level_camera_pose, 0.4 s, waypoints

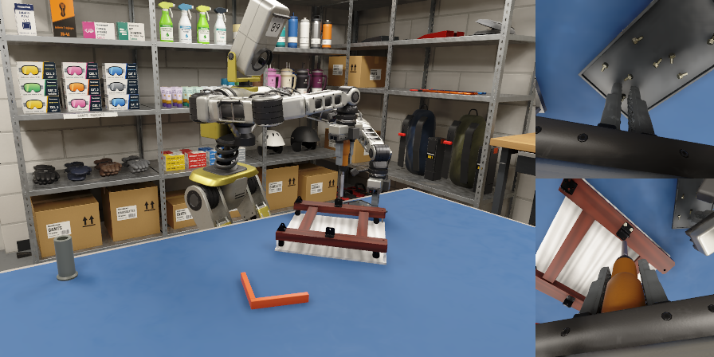R 254 289 1291, 1 100 0, 79 -1 61, 35. L 400 492 1401, 0 100 0, 44 0 90, 10. Base. Camera 507, 0 26 96, 100 -1 0
R564572573501600500579499561035 L600623600500600500544500590010 B500500500

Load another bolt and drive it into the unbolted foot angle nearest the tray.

R564572573501600500579499561000 L600623600499600500544500590007
